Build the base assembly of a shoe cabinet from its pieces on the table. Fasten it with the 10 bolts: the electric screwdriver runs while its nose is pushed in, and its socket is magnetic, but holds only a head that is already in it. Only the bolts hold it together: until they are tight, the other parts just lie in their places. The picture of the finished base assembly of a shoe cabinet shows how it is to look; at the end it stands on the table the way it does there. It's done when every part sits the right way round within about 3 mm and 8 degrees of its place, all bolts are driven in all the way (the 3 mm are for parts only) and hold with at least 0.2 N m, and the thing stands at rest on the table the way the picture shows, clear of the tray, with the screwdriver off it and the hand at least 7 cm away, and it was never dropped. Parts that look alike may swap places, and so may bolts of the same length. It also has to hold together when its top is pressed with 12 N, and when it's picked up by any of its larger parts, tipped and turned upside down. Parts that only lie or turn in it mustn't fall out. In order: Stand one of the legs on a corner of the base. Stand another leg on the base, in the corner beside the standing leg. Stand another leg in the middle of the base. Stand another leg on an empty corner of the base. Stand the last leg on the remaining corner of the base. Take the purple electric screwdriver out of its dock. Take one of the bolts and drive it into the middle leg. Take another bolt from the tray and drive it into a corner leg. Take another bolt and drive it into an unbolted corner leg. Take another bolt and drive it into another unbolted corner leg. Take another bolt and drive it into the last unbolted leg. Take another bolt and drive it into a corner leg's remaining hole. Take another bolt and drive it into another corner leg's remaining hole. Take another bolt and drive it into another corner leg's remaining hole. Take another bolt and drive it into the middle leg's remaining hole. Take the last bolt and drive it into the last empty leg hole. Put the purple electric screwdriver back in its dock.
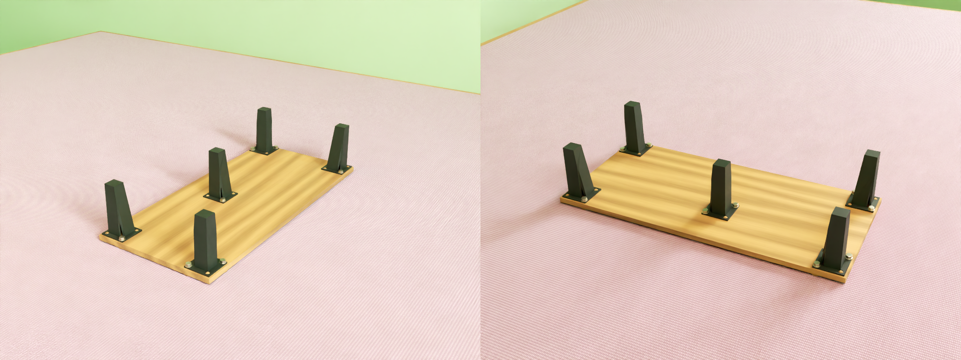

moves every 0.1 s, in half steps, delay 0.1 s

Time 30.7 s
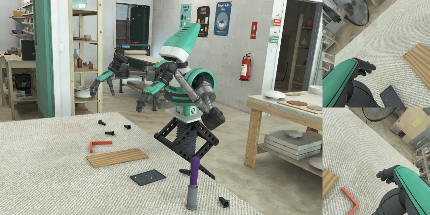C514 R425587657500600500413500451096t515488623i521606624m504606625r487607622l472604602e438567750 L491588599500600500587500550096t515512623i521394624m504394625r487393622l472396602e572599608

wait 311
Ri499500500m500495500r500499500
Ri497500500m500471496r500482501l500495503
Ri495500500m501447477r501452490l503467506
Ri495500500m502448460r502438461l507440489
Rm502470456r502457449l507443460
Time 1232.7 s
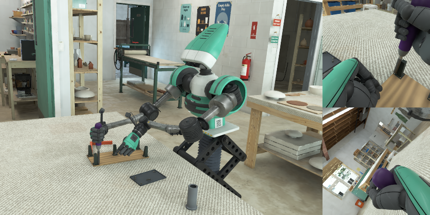C514 R441619587569488429428492431000t535562603i520535571m505536568r491532563l478531560e489619692 L451653610435576501502500600000t521456581i517453624m506457574r490460566l478461560e542605576

R502498504
R500500504
R498500502
R498498498
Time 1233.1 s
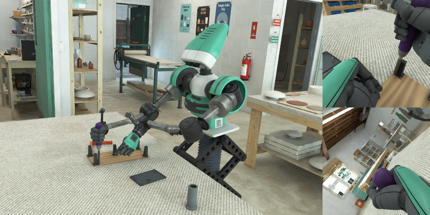C514 R442619587569488429428492431000t535562603i520535571m505536568r491532563l478531560e489619693 L451653610435576501502500600000t521456581i517453624m506457574r490460566l478461560e542605576

hold
hold
R502498500
R502500502
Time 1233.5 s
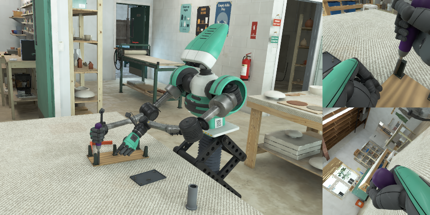C514 R441619587569488429428492431000t535562603i520535571m505536568r491532563l478531560e489619692 L451653610435576501502500600000t521456581i517453624m506457574r490460566l478461560e542605576

hold
R500498500
R498496498
hold
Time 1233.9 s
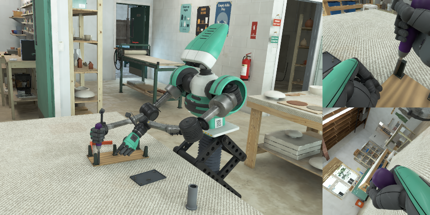C514 R441619587569488429428492431000t535562603i520535571m505536568r491532563l478531560e489618692 L451653610435576501502500600000t521456581i517453624m506457574r490460566l478461560e542605576

R500498498
R502498498
R504498500
hold
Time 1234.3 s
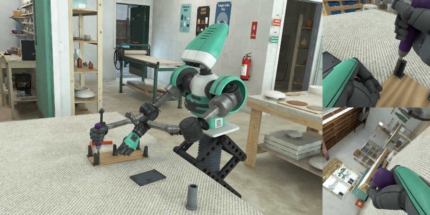C514 R441619587569488429428492431000t535562603i520535571m505536568r491532563l478531560e489619692 L451653610435576501502500600000t521456581i517453624m506457574r490460566l478461560e542605576

R502500502
R502500502
hold
hold
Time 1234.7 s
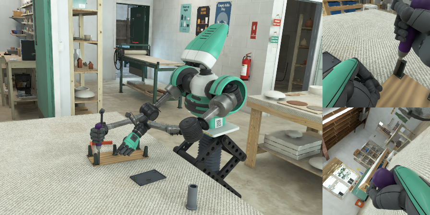C514 R441619587569488429428492431000t535562603i520535571m505536568r491532563l478531560e489619692 L451653610435576501502500600000t521456581i517453624m506457574r490460566l478461560e542605576

hold
hold
hold
hold
Rr498511492
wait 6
R500502504498500502500
R502504508496500502500
R502506510496500504500
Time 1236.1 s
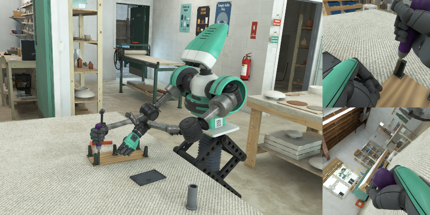C514 R442619588569487429428490431000t535562603i520535571m505536568r490532563l478531560e489619692 L452653610435576501502500600000t521456581i517453624m506457574r490460566l478461560e542605576

R502510510494500504500
R502512510494500502500r499512491
R502514510494500502500
R502514508
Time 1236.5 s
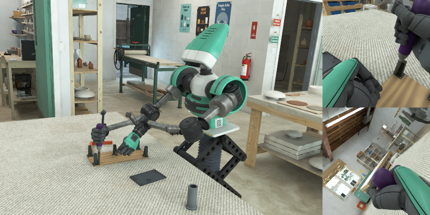C514 R442620589570486430428487432000t535562603i520535571m506536568r491532563l478531560e490620692 L452653610435576501502500600000t521456581i517453624m506457574r490460566l478461560e542605576

hold
R500512502
hold
R498512504
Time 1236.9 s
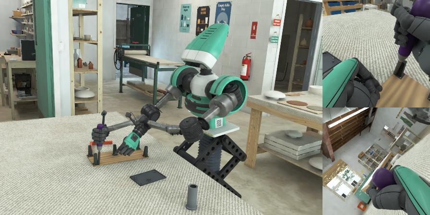C514 R443621590570486430428485432000t536562603i520535571m506536568r491532563l478531560e490620692 L452653610435576501502500600000t521456581i517453624m506457574r490460566l478461560e542605576

R500514504l499510489
hold
R498514502r499512492
hold
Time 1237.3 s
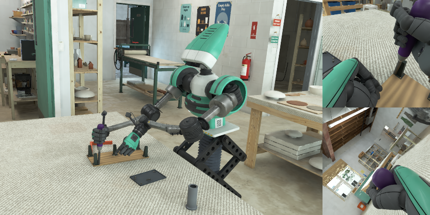C514 R443621590570486430429484432000t536562603i520535571m506536568r491532563l478531560e491621692 L452653610435576501502500600000t521456581i517453624m506457574r490460566l478461560e542605576

R498516504
hold
R496516504
hold
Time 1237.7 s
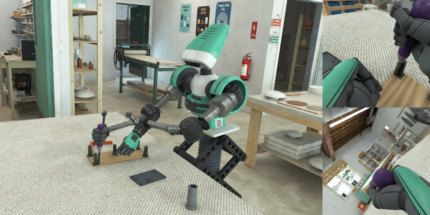C514 R443621590570486430429484432000t536562603i520535571m506536568r491533563l478531560e490621692 L452653610435576501502500600000t521456581i517453624m506457574r490460566l478461560e542605576

R498518504
hold
R498518504
hold
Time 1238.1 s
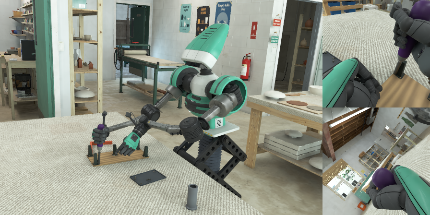C514 R443621590570486430429483432000t536562603i520535571m506536568r491533563l478531560e491621692 L452653610435576501502500600000t521456581i517453624m506457574r490460566l478461560e542605576

Rm500509488l500511489
hold
hold
Rl500510488
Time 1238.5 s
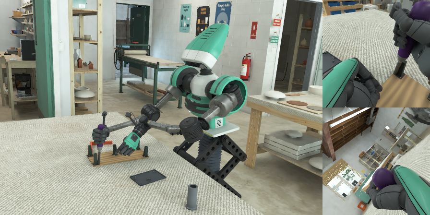C514 R444621590570486430429483432000t536562603i520535571m505536568r491533563l478532560e491621692 L452653610435576501502500600000t521456581i517453624m506457574r490460566l478461560e542605576

hold
hold
Rl499510488
hold
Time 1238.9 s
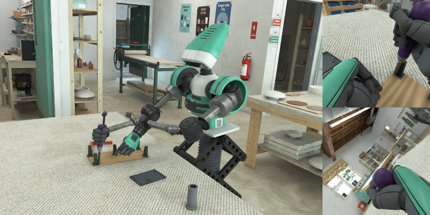C514 R444621590570486430429483432000t536562603i520535571m505536568r491532563l478531560e491621692 L452653610435576501502500600000t521456581i517453624m506457574r490460566l478461560e542605576

R496516502
hold
Rm501509489
R496512502
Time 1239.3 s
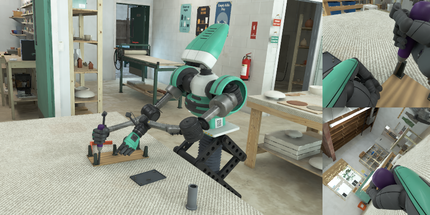C514 R444621590570486430429483432000t536562603i520535571m505536568r491532563l478531560e491621692 L452653610435576501502500600000t521456581i517453624m506457574r490460566l478461560e542605576

R494508500i501510484
R494502500
R494500500r498511491l500511489
R496502502
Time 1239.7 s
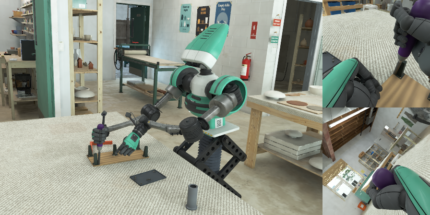C514 R443621590570486430429484432000t536562603i519535571m506536568r491532563l478531560e491621692 L452653610435576501502500600000t521456581i517453624m506457574r490460566l478461560e542605576

hold
hold
hold
hold
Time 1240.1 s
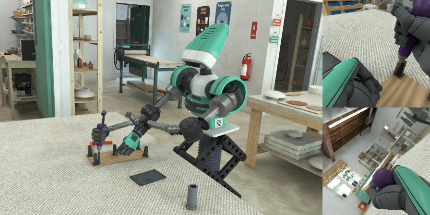C514 R443620590570485430428485432000t535562603i519535571m506536568r490532563l478531560e491621692 L452653610435576501502500600000t521456581i517453624m506457574r490460566l478461560e542605576

Ri502510484r499512492
hold
hold
hold
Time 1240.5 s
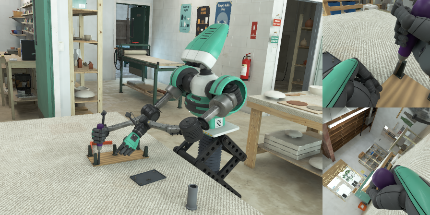C514 R443620590570485430428485432000t536562603i520535571m506536568r491532563l478531560e491621692 L452653610435576501502500600000t521456581i517453624m506457574r490460566l478461560e542605576

hold
hold
hold
Rm500510489
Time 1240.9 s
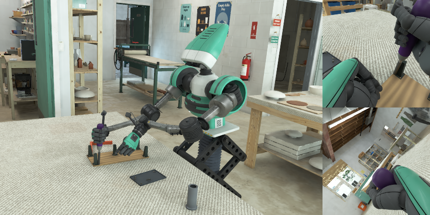C514 R443620590570485430428485432000t536562603i520535571m506536568r491532563l478531560e491621692 L452653610435576501502500600000t521456581i517453624m506457574r490460566l478461560e542605576

hold
hold
hold
hold
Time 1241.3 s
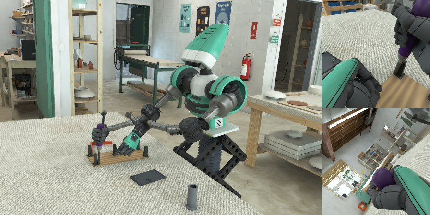C514 R443620590570485430428485432000t536562603i520535571m505536568r491532563l478532560e491621692 L452653610435576501502500600000t521456581i517453624m506457574r490460566l478461560e542605576

hold
hold
Rm501509489
Rl499510488
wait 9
Rl500511488
hold
hold
hold
hold
hold
hold
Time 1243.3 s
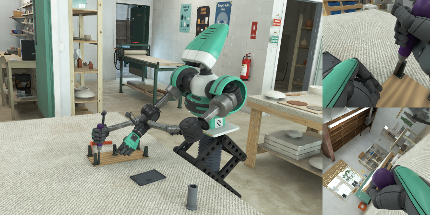C514 R443620590570485430428485432000t536562603i520535571m505536568r491532563l478531560e491621692 L452653610435576501502500600000t521456581i517453624m506457574r490460566l478461560e542605576

hold
hold
hold
hold
hold
Rr499512492
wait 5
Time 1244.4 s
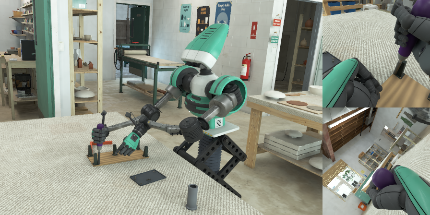C514 R443620590570485430428485432000t536562603i520535571m505536568r491532563l478531560e491621692 L452653610435576501502500600000t521456581i517453624m506457574r490460566l478461560e542605576

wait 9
Ri502511485
Rr499511491
R498504502
hold
hold
R504506508498500504500i502510484e498502508
R511508516492500510500
R517510523488500514500
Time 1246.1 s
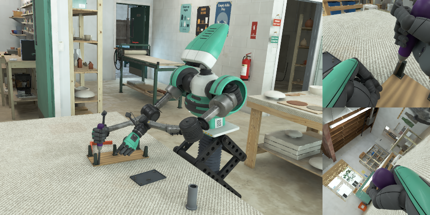C514 R444620591571485431429481432000t536562603i520535572m506536568r491532563l478531560e491621693 L452653610435576501502500600000t521456581i517453624m506457574r490460566l478461560e542605576

R519510527484502515500
R521512529483500517500
R521514531480500515500
R521510531482500515500
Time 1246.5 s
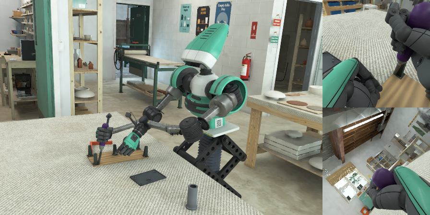C514 R448621596572485432432467435000t536562603i520535572m506536568r491532563l478531560e494624695 L452653610435576502502500600000t521456581i517453624m506457574r490460566l478461560e542605576

R519506529484500513500
R509488516494500504500r498512492
R498466498508500496500
R487446480520500487500
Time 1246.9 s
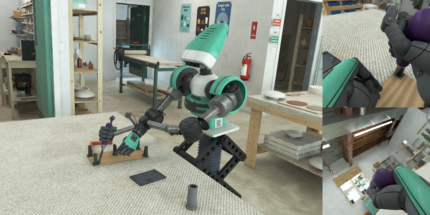C514 R450619600572484433433460438000t536562603i520535572m505536568r491532563l478531560e496627697 L451653610435576502502500600000t521456581i517453624m506457574r490460566l478461560e542605576

R479438469525500481500e473482521
R473436465529500479500
R471440465529502479500
R477450471525502483500
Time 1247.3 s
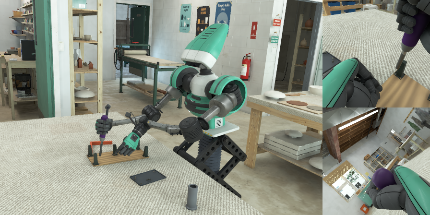C514 R445607593570486430429483432000t536562603i520535572m505536568r490532563l478531560e490622700 L451653610435576501502500600000t521456581i517453624m506457574r490460566l478461560e542605576

R485462478518502489500
R494478488510500496500l499510489
hold
Rr499512492
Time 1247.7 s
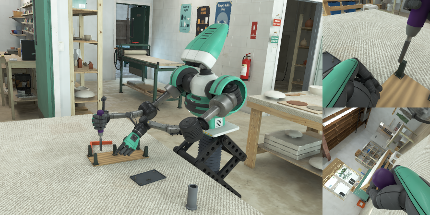C514 R443603590570487429428492431000t536562603i520535572m505536568r490532563l478531560e486619700 L451653610435576501502500600000t521456581i517453624m506457574r490460566l478461560e542605576

hold
hold
Ri501510483
hold
hold
hold
hold
hold
Rl500511488
hold
Ri502510483r499511491
hold
hold
hold
hold
hold
hold
hold
Rm501509488r499512492
Rl500511489
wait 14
Rm500509489l499510489
hold
hold
hold
hold
hold
Rm501509489
hold
hold
hold
hold
hold
hold
hold
Ri502510483
hold
hold
Rl500511488
hold
hold
Rr498512492
hold
hold
hold
hold
hold
hold
hold
hold
hold
hold
hold
Rm501509489r499511491
hold
hold
Rl500511489
Rr499512492
hold
hold
hold
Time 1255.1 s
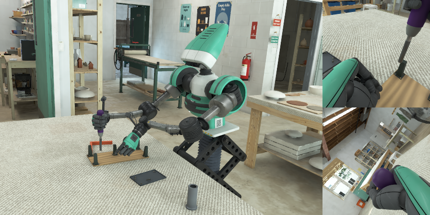C514 R443603590569487429428492431000t535562603i520535571m505536568r491532563l478531560e486619700 L451653610435576501502500600000t521456581i517453624m506457574r490460566l478461560e542605576

hold
hold
hold
hold
Rl499510489
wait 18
Rl500511488
hold
hold
hold
hold
hold
hold
hold
hold
hold
hold
hold
hold
hold
Rl500511489
hold
hold
hold
hold
hold
hold
hold
Rl499510489
hold
hold
hold
hold
hold
hold
hold
hold
hold
Ri501510483
hold
hold
hold
hold
Ri502510483
Rl500511488
hold
hold
hold
hold
hold
hold
hold
hold
hold
hold
hold
hold
hold
hold
hold
L502498500500504500500
L502498496500510498500
L502496490500522494500
L501492484498536490500
L501490478498548486500
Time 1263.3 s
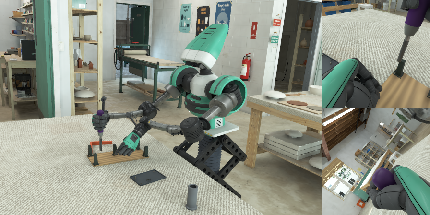C514 R443603590569487429428492431000t535562603i520535571m505536568r491532563l478531560e486619700 L452653609437578506510500599000t521456581i517453624m506457574r490460566l478461560e544604573

L503488478496552486500e536460443
L503488478496554486500
L503488478494554486500
L501488476492554486500
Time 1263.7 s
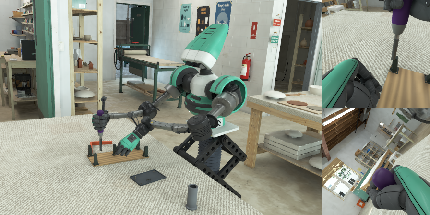C514 R443603590569487429428492431000t535562603i520535571m505536568r491532563l478531560e486619700 L452652605453585526549500587000t521456581i517453624m506457574r490460566l478461560e553595560

L501488478492554488500e525456467
Rl499510489 L501488480490554488500
L501488480490554490500
R502494502502500502500 L503490482488554490500
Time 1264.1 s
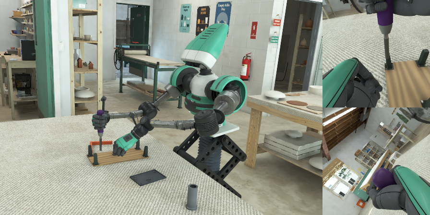C514 R443603590569487429428492431000t535562603i520535571m505536568r491532563l478531560e486619700 L453650601473590533578500562000t521456581i517453624m506457574r490460566l478461560e557587555

R504486504502498504500 L503490482488554492500
R516488513504492508500 L503488484486554494500e500458492
R537504531511482518500 L503490484486554496500
R556522546513474526500l500511489 L503490484486554496500
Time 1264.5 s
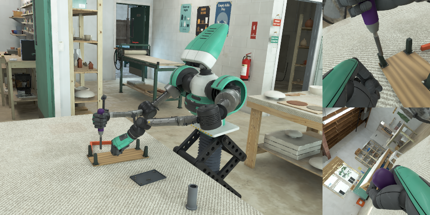C514 R445601592572491432431491428000t535562603i520535571m505536568r491532563l478531560e485619704 L455648597491594532596500528000t521456581i517453624m506457574r490460566l478461560e557579553

R570530554513468532500e492496548 L502488486486554498500
R576534554513466534500 L502486486484554501500
R578536549511464536500 L505490484484554501500
R578536549507464536500 L507492484484556503500
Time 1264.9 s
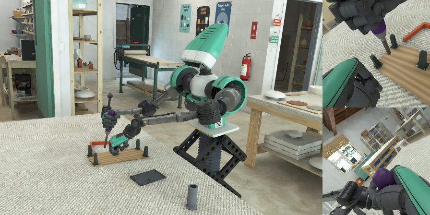C514 R460609603585514449451486414000t535562603i520535571m505536568r491532563l478531560e484618713 L455646594502597522600500490000t521456581i517453624m506457574r490460566l478461560e556577554

R580532551505464536500 L506492486486556504500
R580528555503464536500e501496536 L506490488486554506500
R580532555499464536500 L510492488486554506500
R578536553495464536500m500509489 L510492486486554508500
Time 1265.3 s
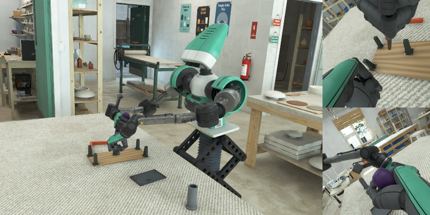C514 R475616612588534468474480406000t535562603i520535571m505536568r491532563l478531560e485619719 L456645590506599512590500457000t521456581i517453624m506457574r490460566l478461560e555580554

R578536551493464536500e505502532 L507492484488554508500
R578534551493464536500 L505492484490548508500
R576534554489464534500 L504494488492536506500
R576532556487464532500 L502496492494522506500
